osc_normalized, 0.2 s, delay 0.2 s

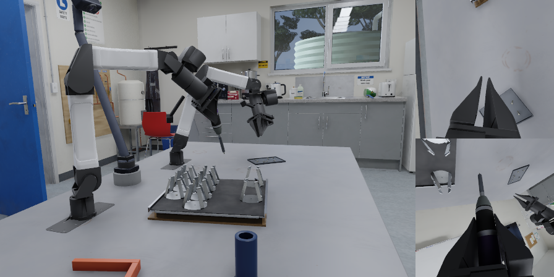R 332 33 235, 53 56 -63, -61 77 18, 33. L 435 321 145, 32 -46 -83, -84 26 -47, 10. Camera 672 -941 344, -34 93 -16, 94 34 -3

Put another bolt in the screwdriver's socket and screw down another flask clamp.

[-0.139, -0.233, 0.015, -0.138, 0.072, -0.069, 0.39, -0.077, 0.090, -0.109, 0.221, -0.131, -0.462, 0.72]
